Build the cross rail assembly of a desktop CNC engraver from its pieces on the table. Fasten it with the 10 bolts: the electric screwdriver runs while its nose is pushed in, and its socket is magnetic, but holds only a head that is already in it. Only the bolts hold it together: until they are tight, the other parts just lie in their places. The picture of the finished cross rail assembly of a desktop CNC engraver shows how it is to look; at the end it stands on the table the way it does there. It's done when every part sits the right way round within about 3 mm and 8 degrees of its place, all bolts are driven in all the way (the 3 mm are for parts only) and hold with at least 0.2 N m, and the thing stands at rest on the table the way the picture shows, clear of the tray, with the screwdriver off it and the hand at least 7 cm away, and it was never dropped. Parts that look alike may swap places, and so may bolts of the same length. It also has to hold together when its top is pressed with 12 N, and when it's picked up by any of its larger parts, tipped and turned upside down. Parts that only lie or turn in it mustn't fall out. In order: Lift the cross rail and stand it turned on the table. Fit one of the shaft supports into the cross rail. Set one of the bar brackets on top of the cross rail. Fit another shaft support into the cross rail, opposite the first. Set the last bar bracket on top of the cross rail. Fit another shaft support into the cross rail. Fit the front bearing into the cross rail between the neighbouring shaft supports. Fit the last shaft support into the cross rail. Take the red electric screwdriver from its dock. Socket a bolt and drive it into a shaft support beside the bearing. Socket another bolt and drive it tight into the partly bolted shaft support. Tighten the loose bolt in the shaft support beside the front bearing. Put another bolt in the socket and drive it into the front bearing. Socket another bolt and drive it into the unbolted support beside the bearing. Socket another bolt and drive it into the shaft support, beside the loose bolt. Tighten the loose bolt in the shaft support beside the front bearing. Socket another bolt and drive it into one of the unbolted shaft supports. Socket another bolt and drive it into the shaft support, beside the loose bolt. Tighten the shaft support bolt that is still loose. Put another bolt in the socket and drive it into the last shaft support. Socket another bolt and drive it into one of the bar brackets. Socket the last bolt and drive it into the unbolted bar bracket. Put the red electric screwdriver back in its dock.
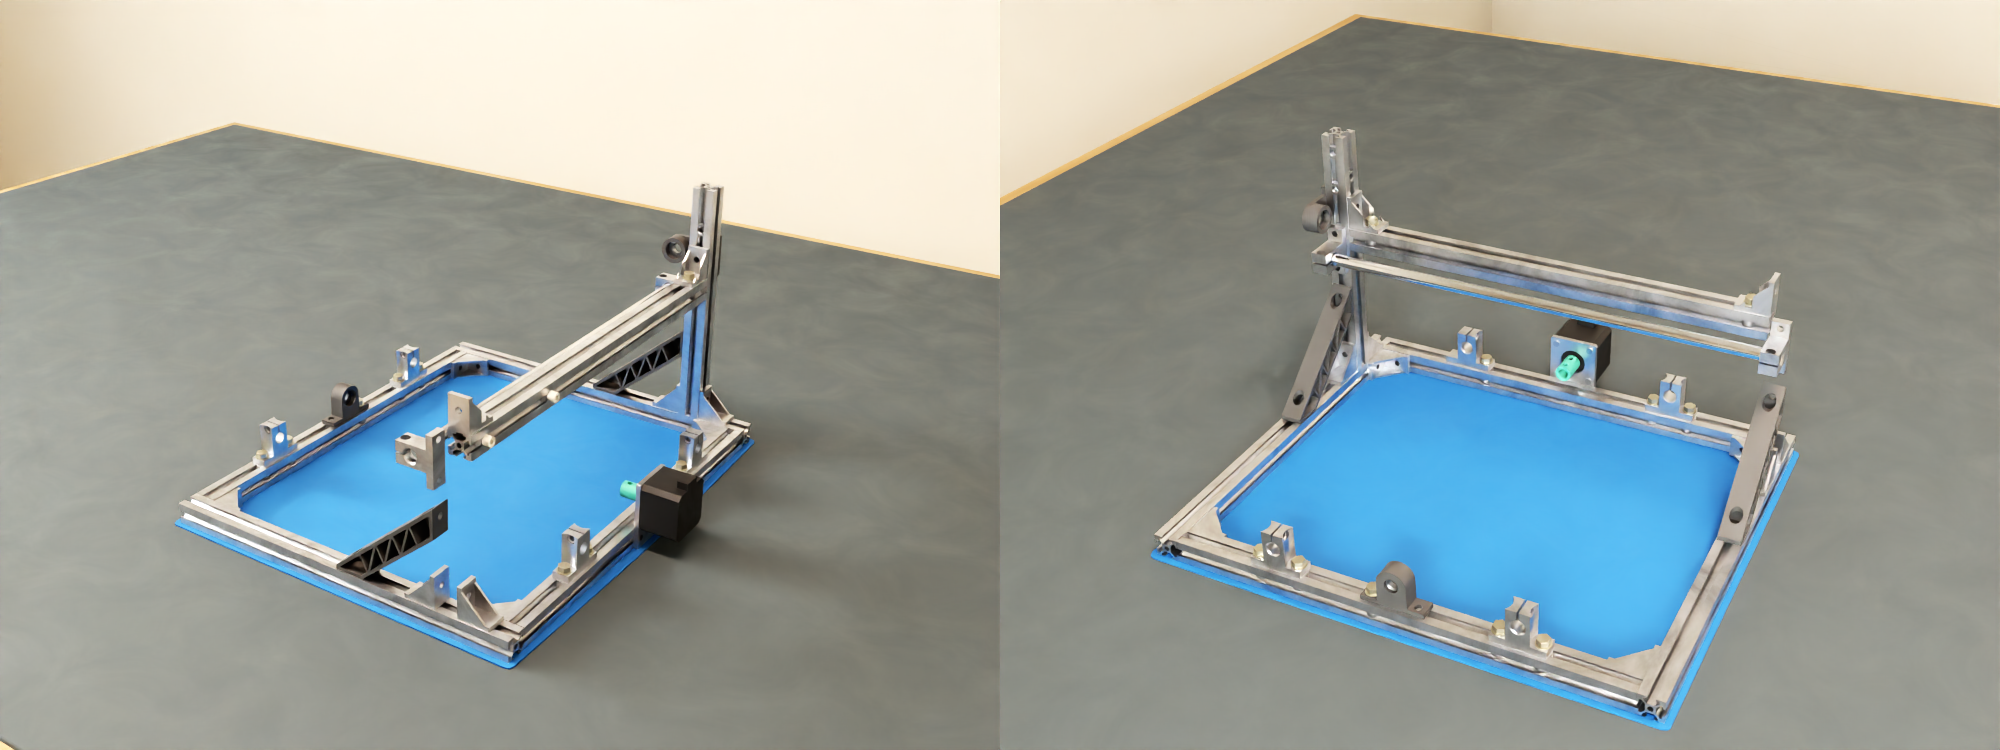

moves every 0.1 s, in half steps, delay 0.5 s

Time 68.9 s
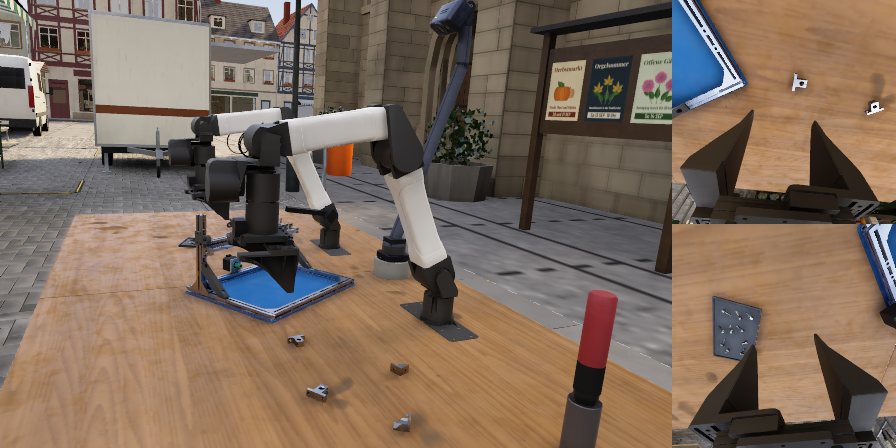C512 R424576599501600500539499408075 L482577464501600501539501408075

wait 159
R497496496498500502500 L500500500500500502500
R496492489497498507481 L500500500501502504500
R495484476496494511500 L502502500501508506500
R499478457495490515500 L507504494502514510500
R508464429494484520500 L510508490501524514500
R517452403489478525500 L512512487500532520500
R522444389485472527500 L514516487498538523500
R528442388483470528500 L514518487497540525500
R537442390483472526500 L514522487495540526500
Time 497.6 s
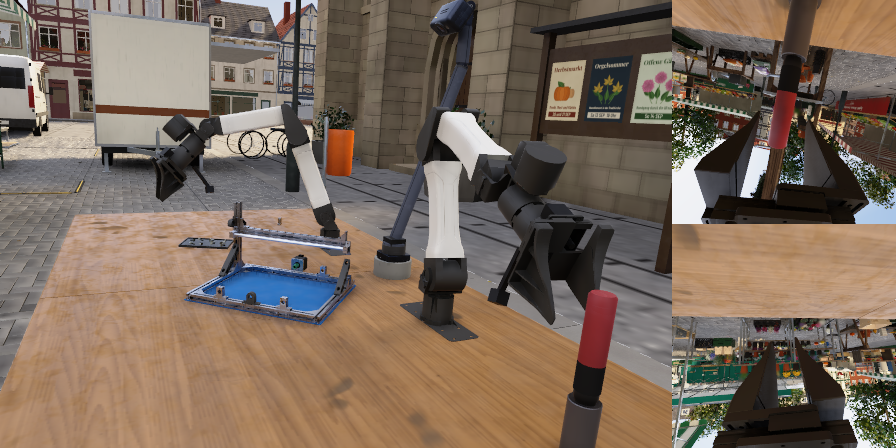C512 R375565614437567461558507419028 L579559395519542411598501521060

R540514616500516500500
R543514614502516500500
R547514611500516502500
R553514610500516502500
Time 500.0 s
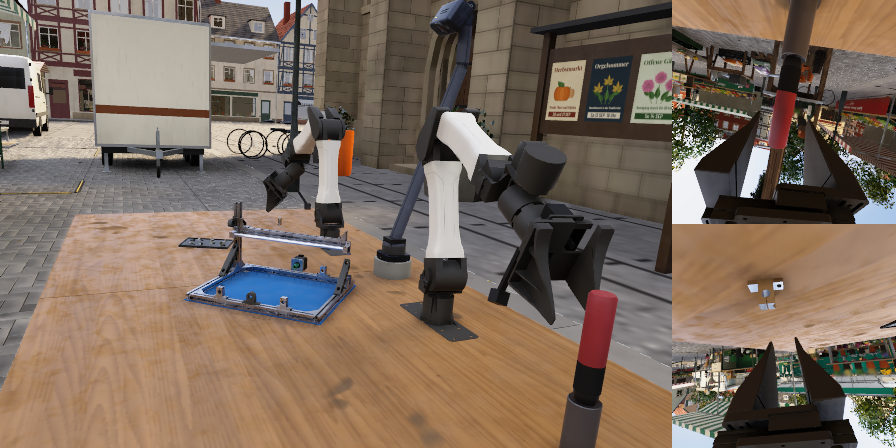C512 R445588709426568505497504400028 L579559395519542411598501522060

R505496497
hold
hold
hold
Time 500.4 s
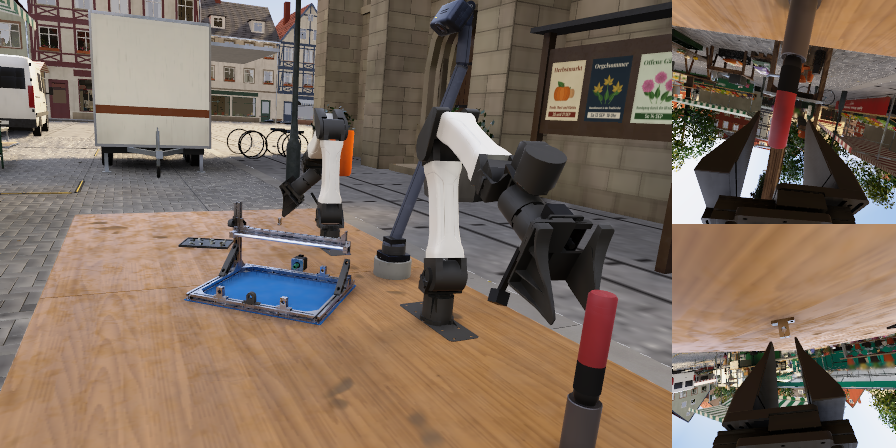C512 R459592710425566510487501401028 L579559395519542411598501522060

hold
hold
hold
hold
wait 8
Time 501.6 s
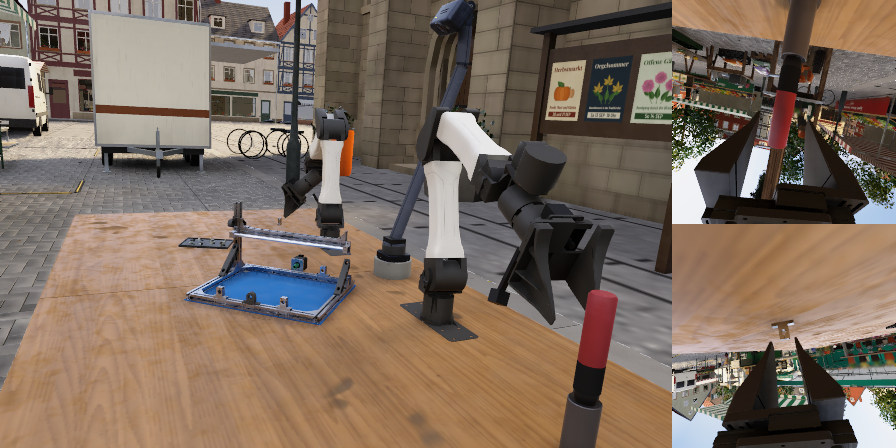C512 R459592710425565511487501401028 L579559395519542411598501522060

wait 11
R498500498500500500500
R493510495498500500500 L500496500
R489518494498500498500 L498498500500500500500
R483524495
R477528497496500499500
R477530498
R481530498
R485524499
R489516498
hold
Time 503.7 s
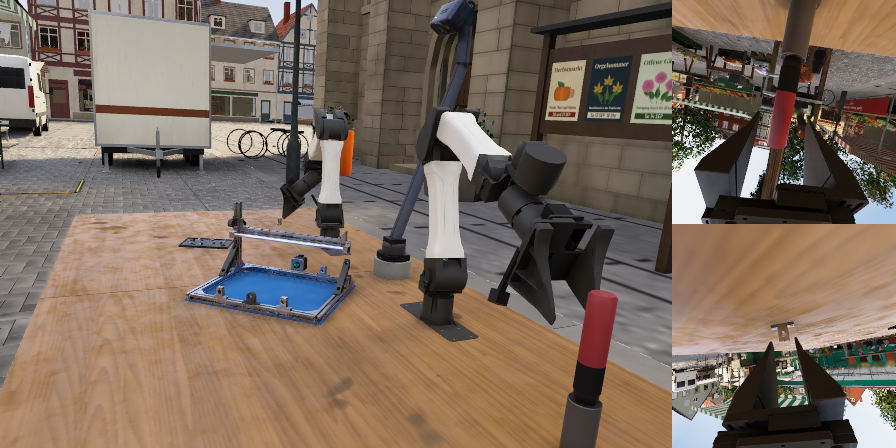C512 R457594709425565510487500401028 L578559395519542411598501521060

hold
hold
R501512496497502496472
hold
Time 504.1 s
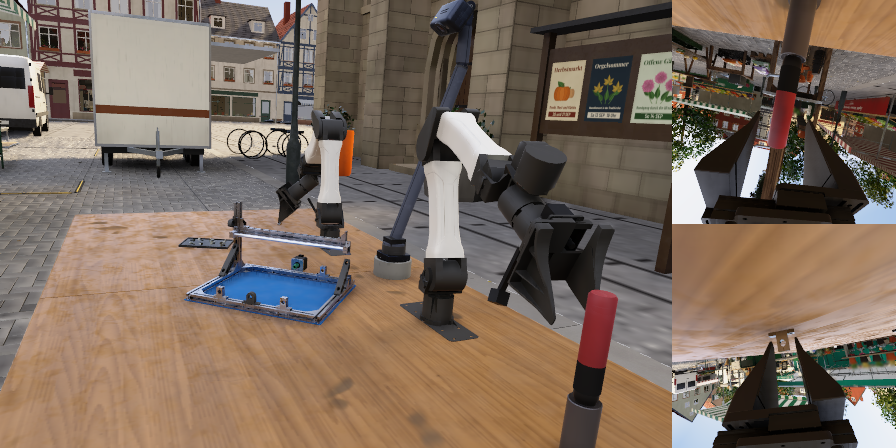C512 R454597710425565510486500401028 L579559395519542411598501521060

hold
R499510496498500498500
hold
hold
hold
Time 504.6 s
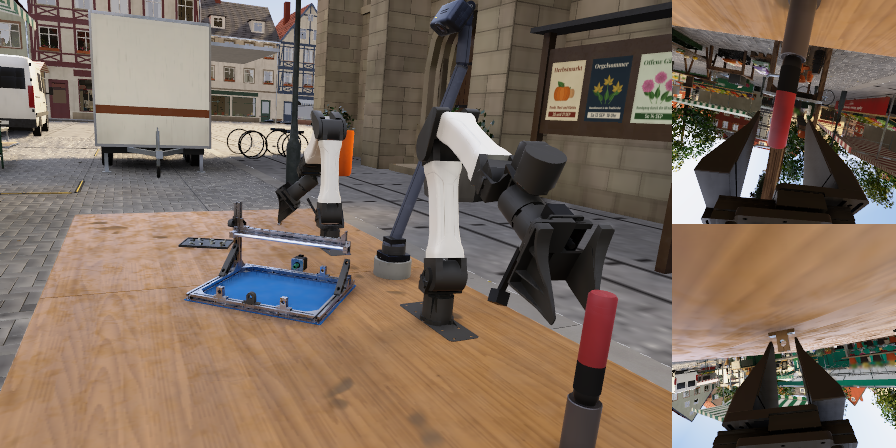C512 R454597710425566510486500401015 L579559395519542411598501521060

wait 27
R500498498500500500500
R500488500502500500500
R498478500
R496470499
R487464497504498499500
R476462493504496499500
R461472477504492497500
R449482461502488498500
R436488446501484496500
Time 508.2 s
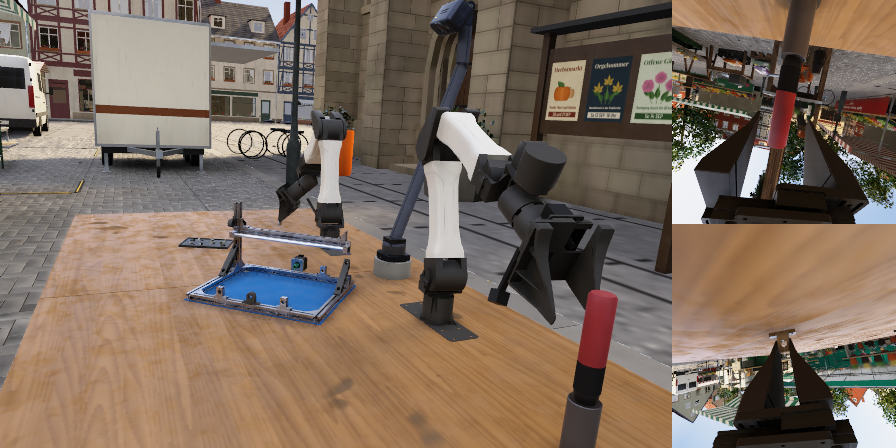C512 R454596709425566510486499401013 L579559395519542411598501521060

R427490433501480496500
R422496416501476496500
R423502401499474496500
R428506394499474496500
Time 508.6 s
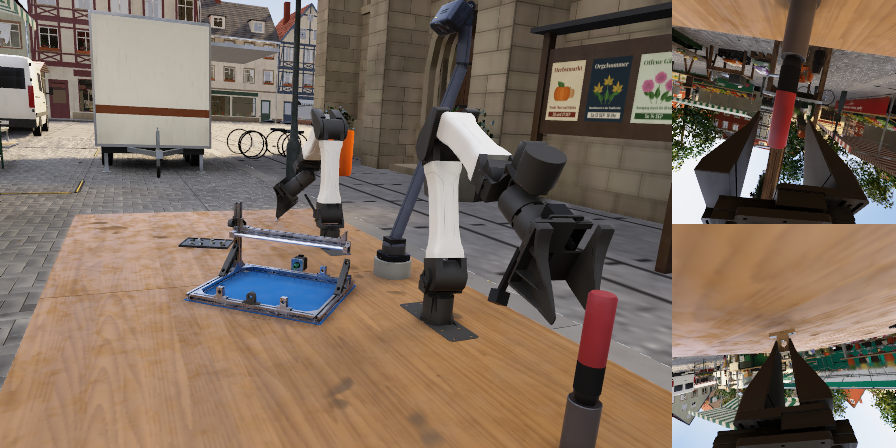C512 R451593707426566508488499401013 L579559395519542411598501521060

R432504395501474496500
R437500392502474498500
R445496391502474498500
R452492383502474500500
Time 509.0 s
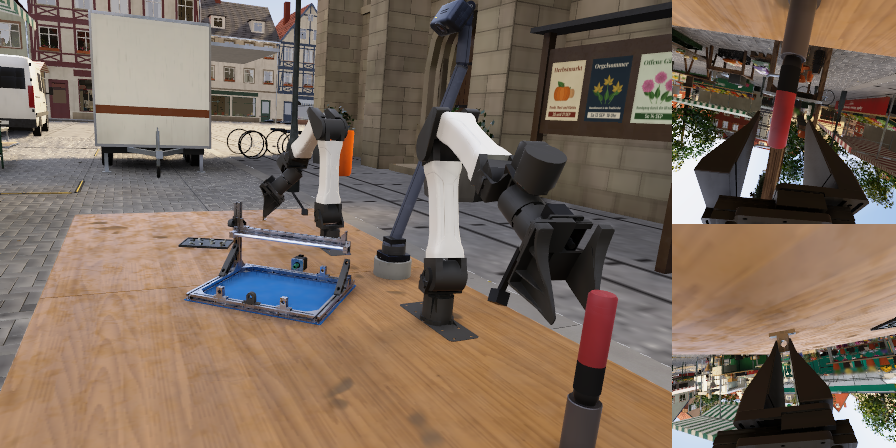C512 R437591694427568498502500400013 L579559395519542411598501521060

R455492380502474500500
R461492379502474500500
R468496380502474500500
R475496378502474500500
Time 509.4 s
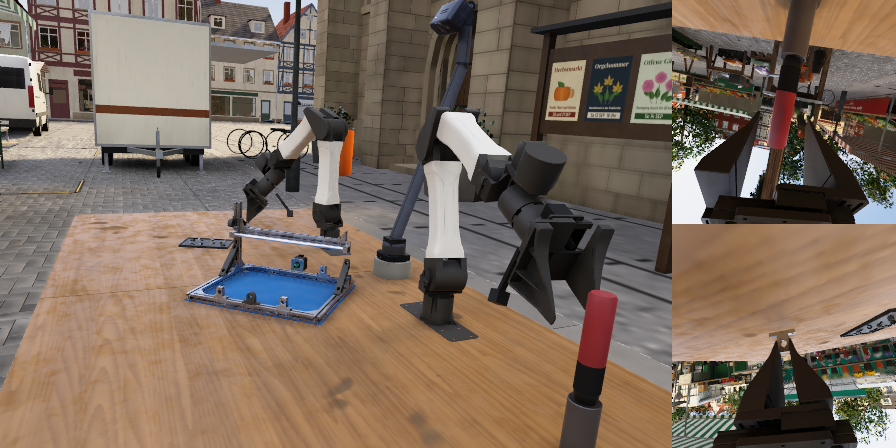C512 R425592676430570486518499402013 L579559395519542411598501521060

R483496377502474502500
R493496375500474502500
R502496377500474502500
R510494378500474502500
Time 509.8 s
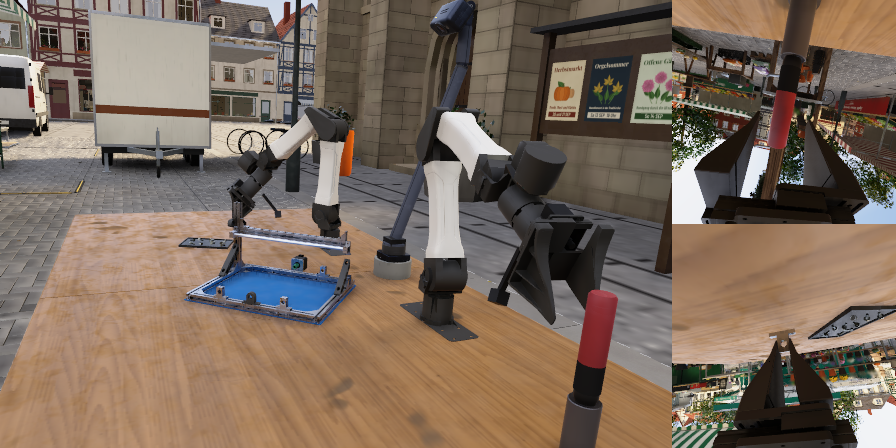C512 R418591656434571475533499406013 L579559395519542411598501521060

R516492378500474502500
R526492376499474504500
R534492377499474504500
R545492379498474502500
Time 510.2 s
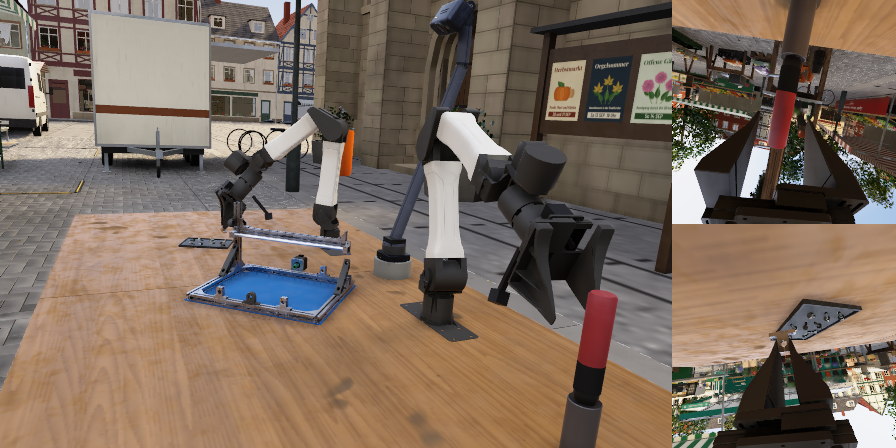C512 R415591635438571465548499412013 L579559395519542411598501521060

R554492383496474503500
R559490386496474503500
R563490389496476503500
R566488393495476503500
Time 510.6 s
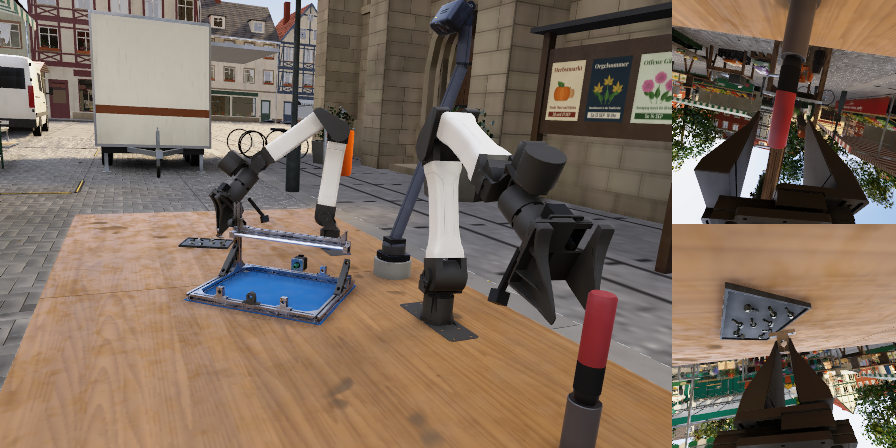C512 R418590614444570456561499421013 L579559395519542411598501521060

R571490396495474503500
R582492400493474504500
R589494406493474504500
R599496413492474502500
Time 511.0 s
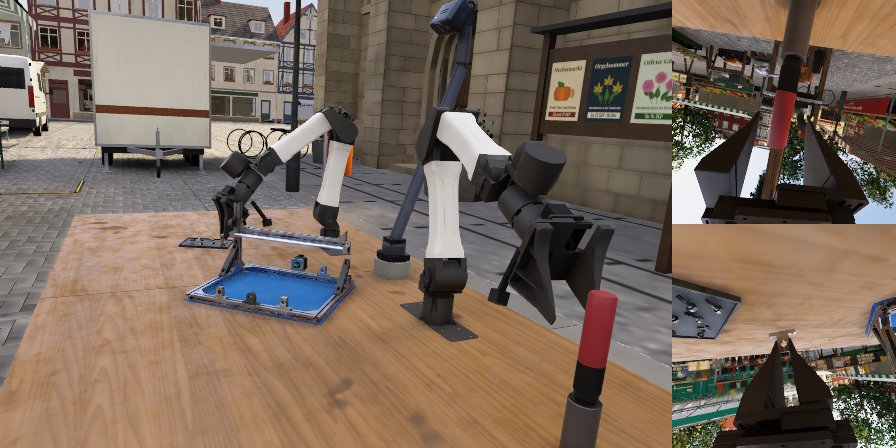C512 R427589593452569446573498432013 L579559395519542411598501521060

R602496420492474502500
R602500430494474501500
R594504442494474499500
R573514457496480499500
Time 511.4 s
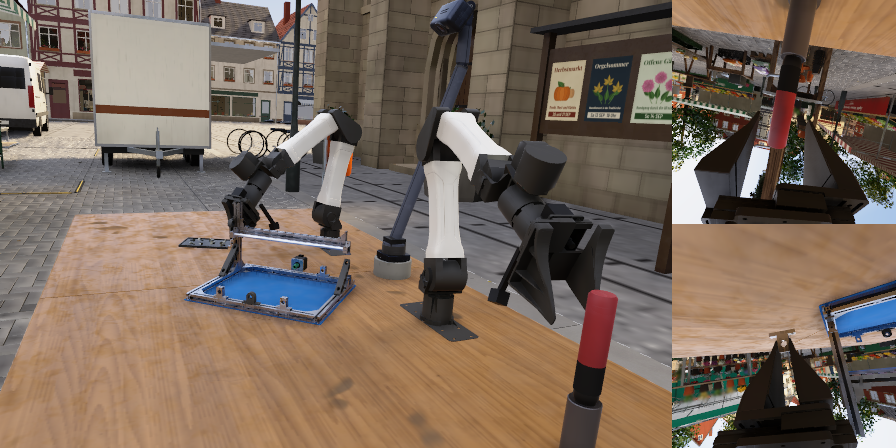C512 R440587575460567438582497444013 L579559395519542411598501521060

R549524470498486498500
R527528482
R510528490
R504520497
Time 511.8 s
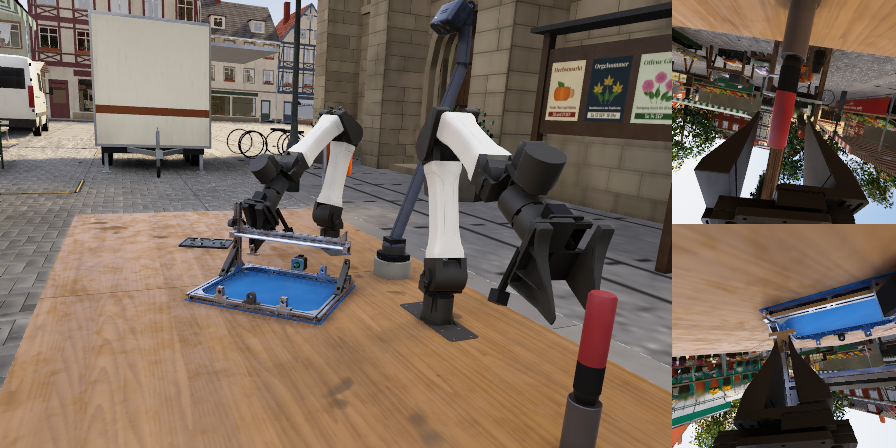C512 R457587562470565430590495457013 L579559395519542411598501521060

hold
hold
hold
hold
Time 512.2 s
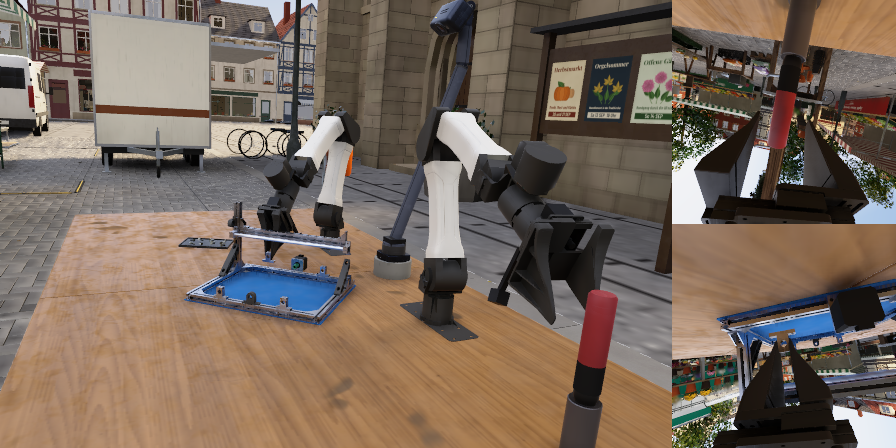C512 R465590557477564427593494465013 L579559395519542411598501521060

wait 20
R500508500502500500500
R500510502504500497500
R500512502
R500514500504500497500
R502514500504500497500
hold
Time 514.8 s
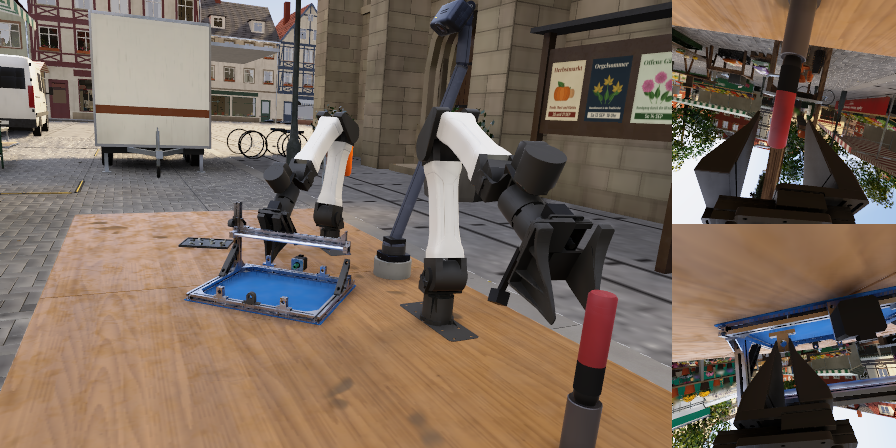C512 R465592557477564427594494465013 L579559395519542411598501521060

hold
hold
hold
hold
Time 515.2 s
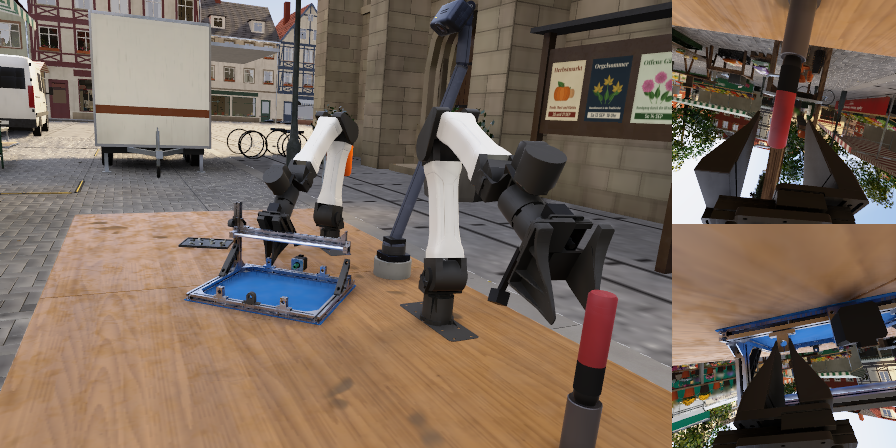C512 R465593557478566428593493465013 L579559395519542411598501521060

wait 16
R500506500502500498519
R500504500502500500500
R500500498500500500500
R498498498
hold
hold
hold
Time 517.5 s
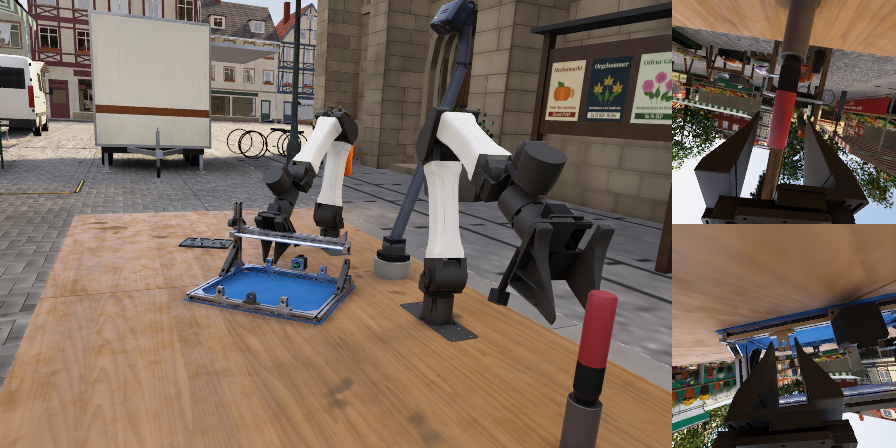C512 R465593557478566428593493465032 L579559395519542411598501521060

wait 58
R500496502
R501492504
R502482508498500500500
R500472512
R502464520
R503464524
R500466522498504498500
R496472519499508496500
R487482515500514492500
